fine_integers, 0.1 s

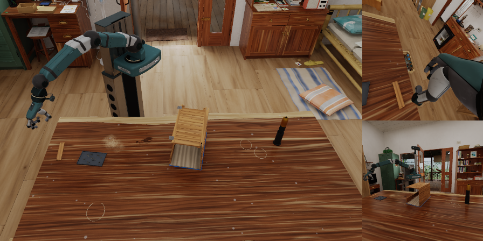R 79 -739 243, 13 13 -98, -17 -97 -15, 29, tips 16 16 107, 16 77 108, 6 44 74. Base. Camera 1282 -1171 1282, -42 59 -69, 81 59 1
7906,-73858,24273,-29852,2751,-1750,2928,1616,1632,10677,1622,7739,10763,624,4381,7395,0,0,0

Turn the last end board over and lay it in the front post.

7904,-73873,24056,-29852,2747,-1757,2932,1606,1659,10666,1624,7706,10765,625,4368,7330,0,0,1
